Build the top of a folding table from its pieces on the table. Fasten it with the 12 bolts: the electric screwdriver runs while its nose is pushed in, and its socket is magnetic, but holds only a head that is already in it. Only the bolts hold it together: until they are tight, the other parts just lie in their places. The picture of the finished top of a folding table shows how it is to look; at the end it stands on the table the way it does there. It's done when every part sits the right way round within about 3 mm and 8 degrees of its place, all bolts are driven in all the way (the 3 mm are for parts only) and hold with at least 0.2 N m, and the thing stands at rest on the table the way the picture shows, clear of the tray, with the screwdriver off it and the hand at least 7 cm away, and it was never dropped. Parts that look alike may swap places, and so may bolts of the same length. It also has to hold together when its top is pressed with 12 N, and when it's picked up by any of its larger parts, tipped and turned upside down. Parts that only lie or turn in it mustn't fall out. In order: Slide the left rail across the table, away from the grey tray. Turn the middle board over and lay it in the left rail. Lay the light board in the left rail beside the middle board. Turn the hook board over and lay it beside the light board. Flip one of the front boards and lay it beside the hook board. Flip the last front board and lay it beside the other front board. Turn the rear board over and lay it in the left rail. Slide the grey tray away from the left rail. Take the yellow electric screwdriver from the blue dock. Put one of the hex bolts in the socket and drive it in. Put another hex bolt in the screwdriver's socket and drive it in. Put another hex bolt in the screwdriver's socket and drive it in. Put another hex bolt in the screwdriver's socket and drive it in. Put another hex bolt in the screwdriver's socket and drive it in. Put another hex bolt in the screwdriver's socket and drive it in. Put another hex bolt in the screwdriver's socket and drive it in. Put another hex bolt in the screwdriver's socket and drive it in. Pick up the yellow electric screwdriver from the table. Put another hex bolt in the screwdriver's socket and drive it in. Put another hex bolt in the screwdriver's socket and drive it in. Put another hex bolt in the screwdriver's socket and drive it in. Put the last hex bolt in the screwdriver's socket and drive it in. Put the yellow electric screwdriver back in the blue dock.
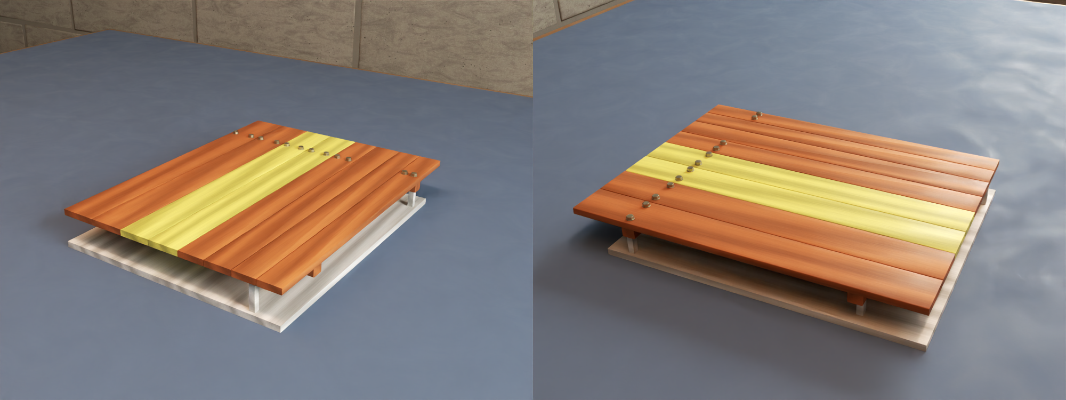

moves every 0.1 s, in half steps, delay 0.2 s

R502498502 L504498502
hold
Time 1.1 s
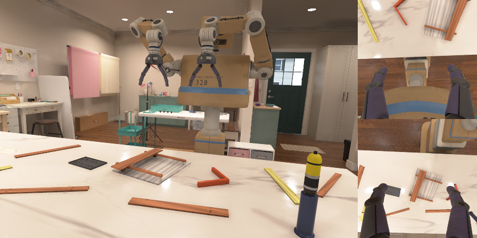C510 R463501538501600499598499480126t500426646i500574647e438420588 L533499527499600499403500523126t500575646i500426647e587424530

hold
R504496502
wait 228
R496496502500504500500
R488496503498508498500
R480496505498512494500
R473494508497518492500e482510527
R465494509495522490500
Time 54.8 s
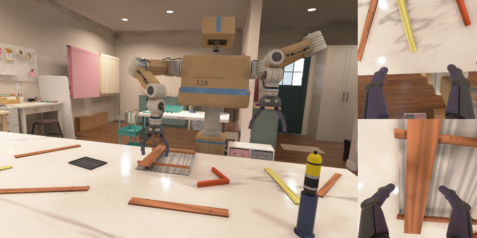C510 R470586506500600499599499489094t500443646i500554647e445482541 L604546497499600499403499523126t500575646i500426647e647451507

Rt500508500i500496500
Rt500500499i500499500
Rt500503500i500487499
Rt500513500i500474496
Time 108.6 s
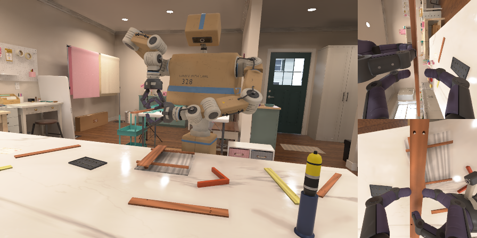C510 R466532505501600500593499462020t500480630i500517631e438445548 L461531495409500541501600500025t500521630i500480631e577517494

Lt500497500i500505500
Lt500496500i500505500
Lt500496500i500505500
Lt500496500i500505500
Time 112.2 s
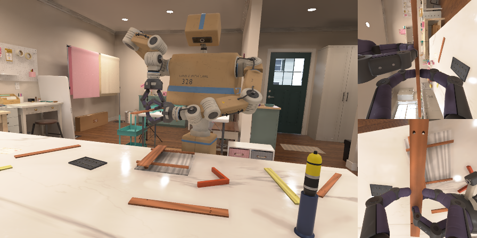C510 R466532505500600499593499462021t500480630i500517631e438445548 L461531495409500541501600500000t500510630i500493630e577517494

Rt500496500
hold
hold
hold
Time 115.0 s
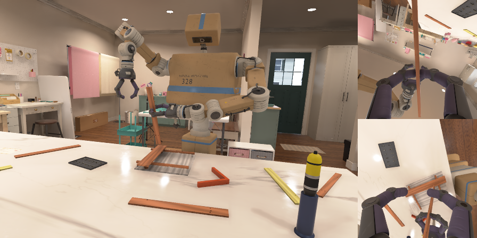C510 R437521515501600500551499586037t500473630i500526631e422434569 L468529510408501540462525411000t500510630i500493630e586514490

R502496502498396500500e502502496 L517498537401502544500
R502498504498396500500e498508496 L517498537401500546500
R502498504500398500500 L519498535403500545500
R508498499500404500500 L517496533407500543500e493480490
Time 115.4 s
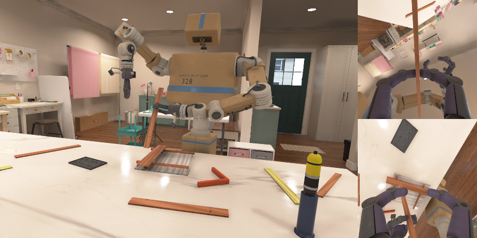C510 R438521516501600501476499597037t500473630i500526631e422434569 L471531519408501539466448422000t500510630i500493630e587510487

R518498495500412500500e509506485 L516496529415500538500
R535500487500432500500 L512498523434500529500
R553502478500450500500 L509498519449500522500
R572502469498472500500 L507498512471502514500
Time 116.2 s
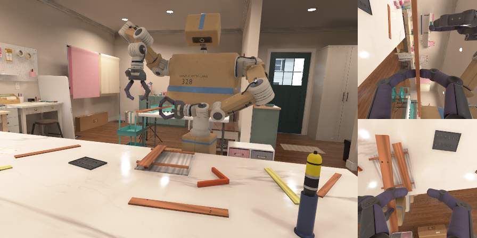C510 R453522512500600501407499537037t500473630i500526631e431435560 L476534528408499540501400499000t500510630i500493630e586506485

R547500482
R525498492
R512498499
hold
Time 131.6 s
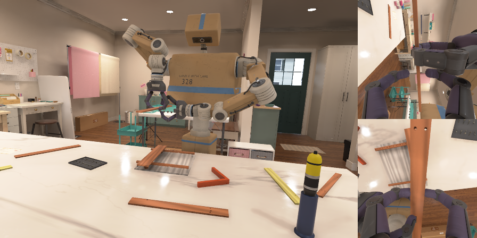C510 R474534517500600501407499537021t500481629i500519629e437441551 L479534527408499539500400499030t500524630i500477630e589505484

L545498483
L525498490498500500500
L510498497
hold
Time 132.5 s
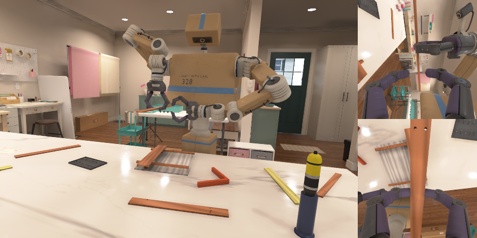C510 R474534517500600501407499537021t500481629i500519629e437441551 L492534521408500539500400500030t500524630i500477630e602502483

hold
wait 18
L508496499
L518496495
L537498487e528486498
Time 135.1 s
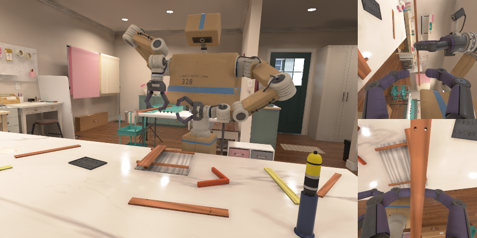C510 R474534517500600501407499537021t500481629i500519630e437441551 L499534518408500539500400500030t500524630i500477630e608499483

R469554492 L595498459
R461572489500498500500 L593498461
R455586487 L590498463
R451592488498496500500 L578498468
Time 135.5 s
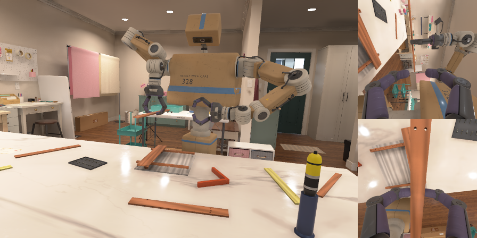C510 R470542515500600502407499537021t500481629i500519630e435446549 L520534509408500539500400500030t500524630i500477630e626494486

R449594486 L560498475
R451588488e483574491 L539498485
R455578489498498500500 L519498493
R465560491
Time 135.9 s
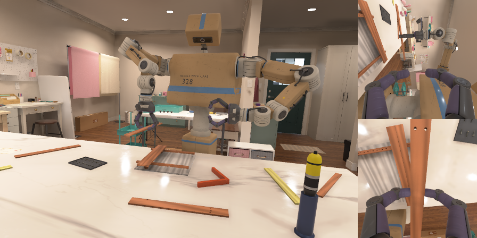C510 R461561512500600502406499535021t500481629i500519630e432460546 L536534502408500539500400500030t500524630i500477630e638490492

R478540496498498500500e494544500 L500498502
R488518499
hold
hold
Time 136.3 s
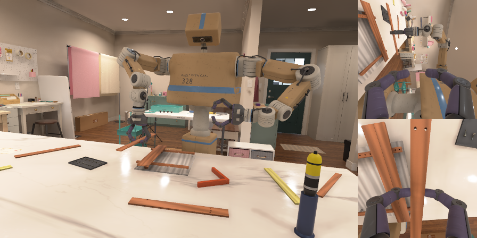C510 R453575509500600502406499534021t500481629i500519630e430471545 L539534501408499539500400500030t500524630i500477630e639489493

Ri500481490
hold
hold
B500502502
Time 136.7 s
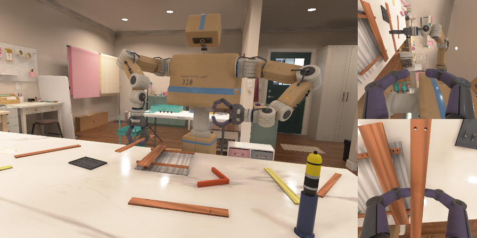C510 R452576509500600502406499534021t500481629i500519630e429472546 L539534501408499539500400500030t500524630i500477630e640490493

B499512513
B497526530
B496538543
B496543548
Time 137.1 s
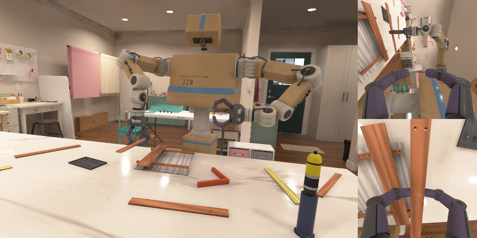C510 R455576508500600502405500532021t500481629i500519630e432472543 L541534500407500538500400500030t500524630i500477630e643490494

B496537542
B497527531
hold
hold
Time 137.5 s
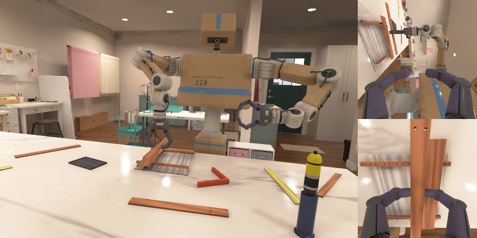C510 R483576493499600502402499520021t500481629i500519630e453472526 L570534497403499526501400499030t500524630i500477630e669490504

hold
hold
hold
R504496502
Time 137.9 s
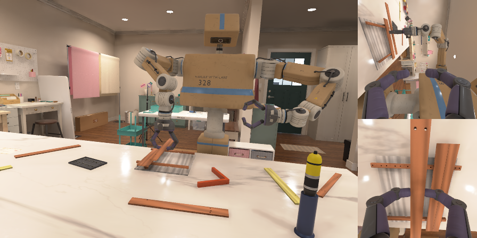C510 R486576491500600502402500518021t500481629i500519630e457473523 L572534497403500523500400500030t500524630i500477630e674490506

hold
hold
hold
hold
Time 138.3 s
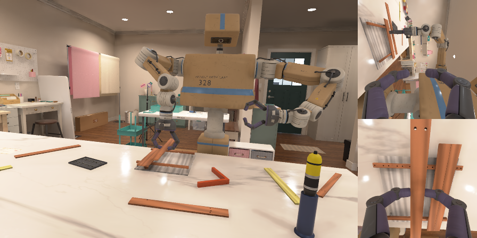C510 R487576491500600502402499518021t500481629i500519630e458473523 L574534497403499523501400500030t500524630i500477630e674490506

hold
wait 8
R498500502
R500508502i500481489
R500516504
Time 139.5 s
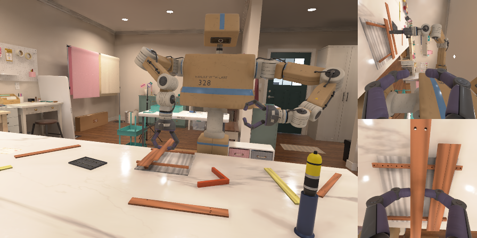C510 R487576491500600502402499518021t500481629i500519630e458473523 L573534497403499523501400500030t500524630i500477630e674490506

R500518502
R500518502498500500500
R500516502
R498510502
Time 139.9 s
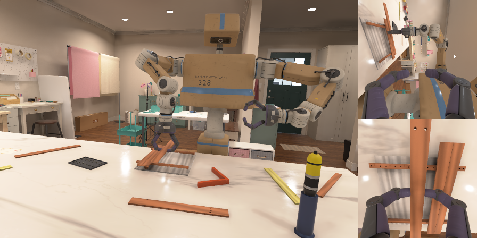C510 R487579491500600502402499518021t500481629i500518630e458475523 L573534497403499523501400500030t500524630i500477630e674490506

hold
hold
hold
hold
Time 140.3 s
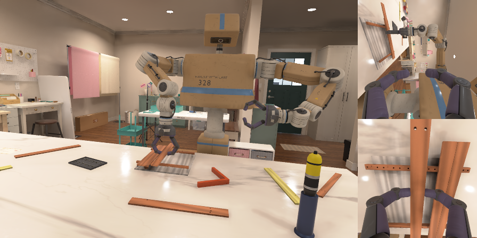C510 R487582491499600501402499518021t500481629i500518630e459477522 L573534497403499523501400500030t500524630i500477630e674490506

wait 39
R499498508500500504500
R497500516501500510500t500511495
R494504531503500520500e523514492
R493508543506500532500
R492510551507498538500
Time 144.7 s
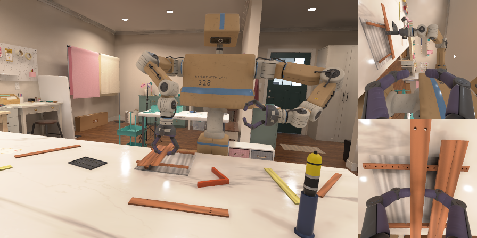C510 R487582492497600501402497518021t500481629i500518630e460477522 L573534497403499523501400500030t500524630i500477630e674490506

R490512557507498542500
R488512549507498538500
R489512539504500530500
R490512525501500518500
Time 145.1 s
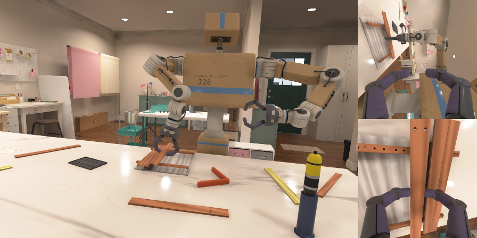C510 R484585502471596506406471516021t500481629i500518630e471481519 L573534497403499524501400500030t500524630i500477630e674489506

R493512513501500508500
R494508506
R496504504
R498502502
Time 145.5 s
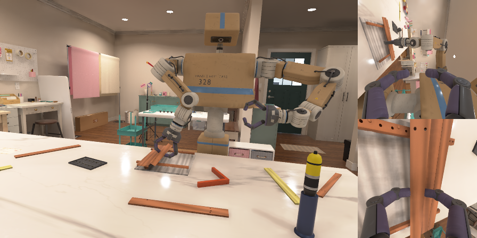C510 R482588507458590508411457516021t500481629i500518630e478485518 L573534497403499523501400500030t500524630i500477630e673489506

hold
hold
hold
hold
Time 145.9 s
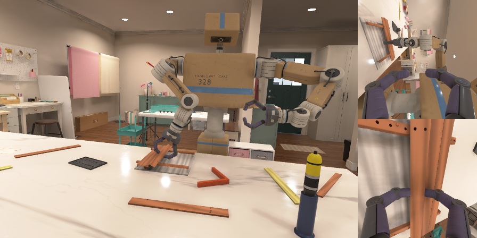C510 R482589508457590508411457516021t500481629i500518630e479486518 L573534497403499523501400500030t500524630i500477630e673489506

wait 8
Rt500508496i500487494
Rt500502499i500497499
Rt500498500i500501500
Rt500496500i500503500
Rt500494500i500505500
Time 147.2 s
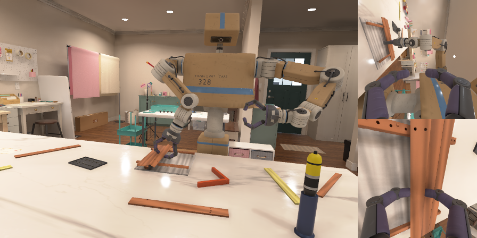C510 R482589507458590508411457516022t500481629i500519630e479486518 L573534497403499523501400500030t500524630i500477630e673489506

Rt500494500i500506500
Rt500497500i500504500
hold
hold
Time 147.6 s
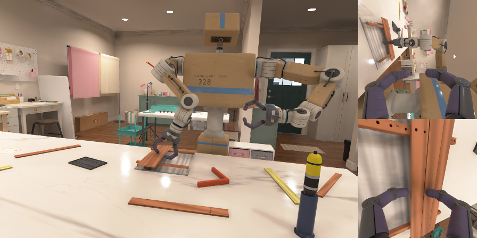C510 R482590507458590508411457516032t500475629i500524630e479486518 L573534497403499523501400500030t500524630i500477630e673489506

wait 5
Rt500500501
R498496504
R496494504
R496492502
R496492502
R494492502
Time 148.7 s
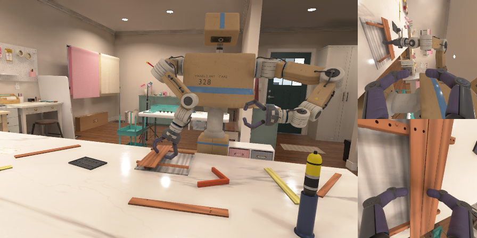C510 R481589508457590508411457516035t500474630i500526630e478486518 L573534497403499523501400500030t500524630i500477630e673489506

R494492504
R496492504
R496490504
R498486502
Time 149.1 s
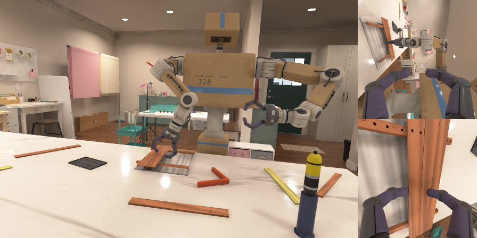C510 R481588508458590508411457516035t500474630i500526630e477485518 L573534497403499523501400500030t500524630i500477630e673489506

R498482498500500496500
R497484488499500484500
R494486476496500472500
R493492466493500462500
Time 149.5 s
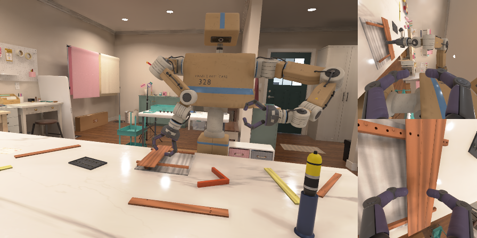C510 R481585507460591507410459515035t500474630i500526630e476483518 L573534497403499523501400500030t500524630i500477630e673489506

R491498465493500458500e406502531
R491500465493500458500
R492500471493500466500
R495498480494500478500
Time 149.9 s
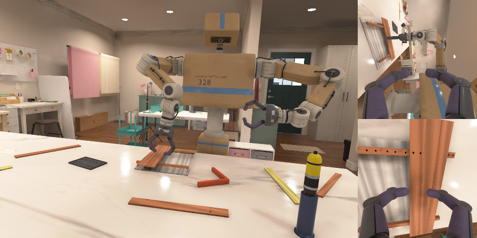C510 R480584500485599504403485517035t500474630i500526630e460480522 L573534497403500523500400500030t500524630i500477630e674489506

R497498492497500488500
hold
hold
hold
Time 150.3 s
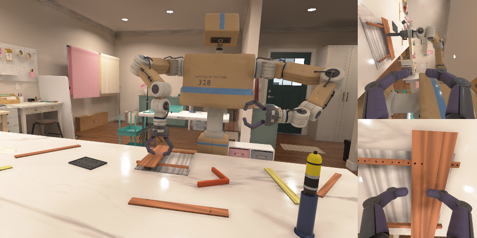C510 R480584496499600501401499517035t500474630i500526630e451480527 L573534497403499523500400500030t500524630i500477630e674489506

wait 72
Lt500505500i500495500
R500488502 L500500502506500496500i500494500
R500476502 L502502502515500491500t500505500
R498466504 L506504502529500484500t500502500
R498460504 L510508501540500477500
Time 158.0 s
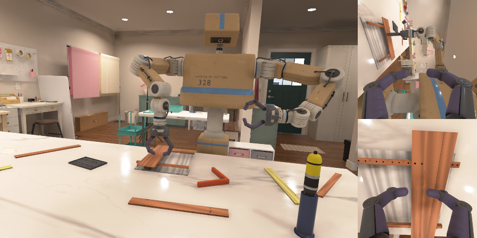C510 R480583496499600501401499517035t500474630i500526630e450480527 L573534497403500523499400498037t500527630i500474630e674489506

R498464502 L514512499550498468500
R498472502 L516516499557498464500e502478498
R500482502 L518518497563496459500
L516518497561494459500
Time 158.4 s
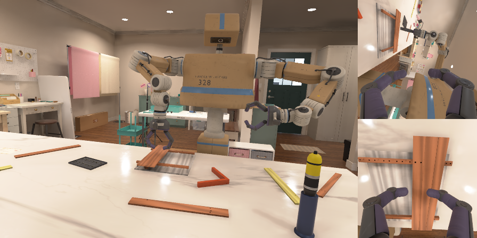C510 R480576496499600501401499517035t500474630i500526630e449475528 L576536497403509524484406470041t500529630i500471630e676487508

L518518499561490455500
L518518499559488455500
R498496504 L518516499557486454500
L518516497555484452500
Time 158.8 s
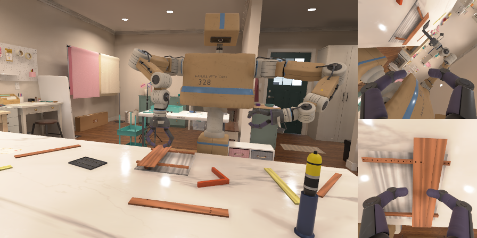C510 R480574496499600501401499517035t500474630i500526630e448474528 L579538496407523527464433435041t500529630i500471630e676483508

L516518497553482452500
L516518499550480450500e483478481
L518518499548476448500
L518518499544472447500
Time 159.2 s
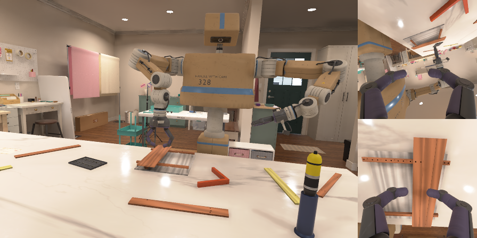C510 R480574496499600501401499517035t500474630i500526630e448473528 L583542494415543531460486410041t500529630i500471630e676480507

L516520499540468447500
L518520499538464445500
L518520499534462447500
L516520499530460448500e472480476
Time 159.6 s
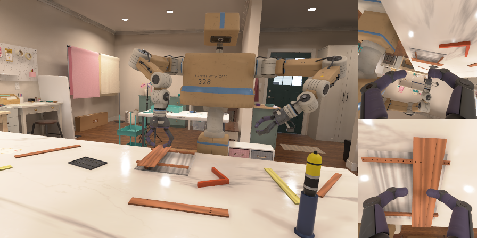C510 R480574496499600501401499517035t500474630i500526630e448473528 L586546493427560533478526406041t500529630i500471630e673475504

L518520499526456446500
L518520497522452444500
L518522499516450447500
L518522499510448449500
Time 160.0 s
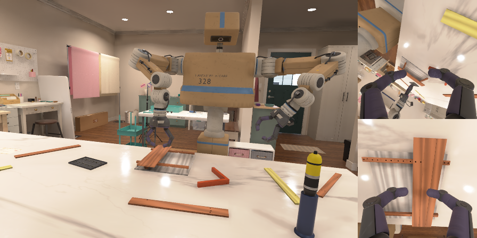C510 R480574496499600501401499517035t500474630i500526630e449473528 L589552491444577532520549415041t500529630i500471630e669472500

L520522500504444452500
L520522500501442454500e460488475
Re500506500 L520524500495440456500
L518526501489442459500e450496474
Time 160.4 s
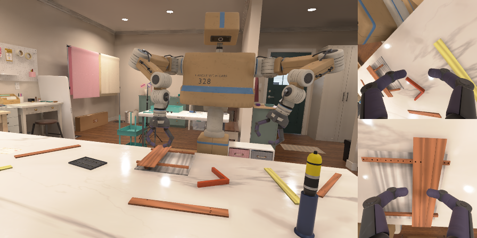C510 R480574496499600501401499517035t500474630i500526630e449473528 L594559488466591524567541438041t500529630i500471630e663470496

Re498508500 L518524501487446465500
L514512499486454473500
L510510501489466481500
L506508502491478487500
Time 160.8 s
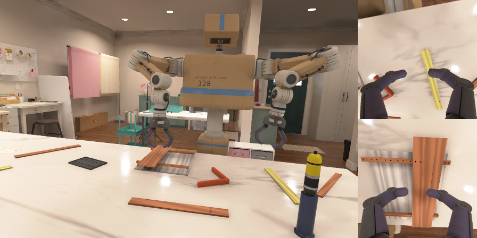C510 R480574496499600501401499517035t500474630i500526630e448474528 L599567486491599508597511477042t500529630i500471630e654469491

L502504502495488492500
L500500502498496498500
hold
hold
